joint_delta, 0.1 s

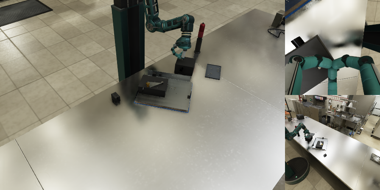R joints -12 4 116 -30 -99 -152, 386 -2 85, -21 -12 -97, -85 51 12, 1, tips 0 -10 135, 7 4 134, -8 4 135. Torso joints 684. Base. Camera 1154 -1002 932, -54 48 -69, 67 74 0

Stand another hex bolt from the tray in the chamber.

R500500499500501501499t500507495i490494493m510493491 B500500500
